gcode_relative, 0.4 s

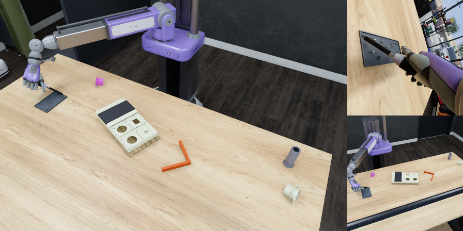R 758 -394 54, 17 -26 -95, 81 59 -2, 0, tips 64 96 79, 21 44 87, 5 36 81, -11 34 77, -28 38 73. Base. Camera 1426 809 1021, -62 -33 -71, -48 88 1

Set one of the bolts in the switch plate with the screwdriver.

G91 G1 X-2.8 Y-7.1 Z-18.6 A4.7 B3.9 C-2.9 S0.0
